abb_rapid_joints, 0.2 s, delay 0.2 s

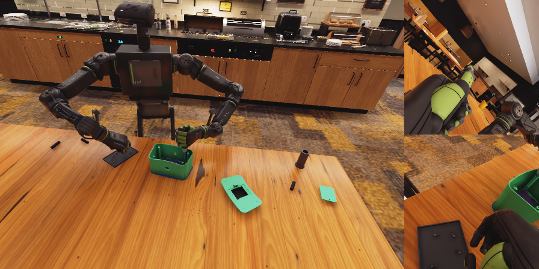R joints 69 38 -76 88 107 -81 -47, 416 -121 68, -26 -15 -95, -16 98 -11, 3, tips 18 34 106, 18 60 108, 6 43 74, -10 40 66, -21 39 60. L joints 45 60 -68 97 15 37 135, 468 130 204, -20 -98 8, -97 18 -16, 0, tips 55 -100 78, 22 -40 74, 6 -35 72, -11 -32 70, -28 -43 77. Torso joints 359. Base. Camera 1233 146 748, -80 13 -59, 12 99 5
T_ROB_R: MoveAbsJ [69.2,37.9,-76.4,88.1,106.8,-81.2,-47.2], vmax, fine, tool0;
T_ROB_R: g_MoveTo 2.5;
T_ROB_R: Set_thumb [17.6,34.1,106.5];
T_ROB_R: Set_index [18.3,59.8,108.3];
T_ROB_R: Set_middle [6.5,43.5,74.2];
T_ROB_R: Set_ring [-9.9,40.4,66.0];
T_ROB_R: Set_little [-21.2,39.2,59.8];
T_ROB_L: MoveAbsJ [45.2,60.4,-68.0,97.3,15.3,37.4,135.2], vmax, fine, tool0;
T_ROB_L: g_MoveTo 0.0;
T_ROB_L: Set_thumb [54.5,-99.7,77.9];
T_ROB_L: Set_index [21.5,-39.9,74.5];
T_ROB_L: Set_middle [5.6,-35.1,72.0];
T_ROB_L: Set_ring [-10.9,-32.4,70.4];
T_ROB_L: Set_little [-28.4,-43.3,77.0];
Set_torso [359.4];
Set_base [0.0,0.0,0.0];

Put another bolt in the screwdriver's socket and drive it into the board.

T_ROB_R: MoveAbsJ [65.9,39.6,-78.0,90.2,107.3,-86.8,-71.8], vmax, fine, tool0;
T_ROB_R: g_MoveTo 2.1;
T_ROB_R: Set_thumb [17.8,34.7,106.5];
T_ROB_R: Set_index [18.2,59.3,108.0];
T_ROB_R: Set_middle [6.5,43.6,73.6];
T_ROB_R: Set_ring [-9.9,40.4,66.2];
T_ROB_R: Set_little [-21.3,39.2,59.3];
T_ROB_L: MoveAbsJ [44.1,59.6,-67.9,96.1,15.9,38.4,134.7], vmax, fine, tool0;
T_ROB_L: Set_thumb [55.1,-99.8,77.8];
T_ROB_L: Set_index [21.5,-40.4,71.1];
T_ROB_L: Set_middle [5.4,-37.7,69.0];
T_ROB_L: Set_ring [-11.2,-33.5,67.7];
T_ROB_L: Set_little [-28.4,-43.3,75.3];
Set_torso [360.4];
Set_base [-0.1,-0.1,0.0];
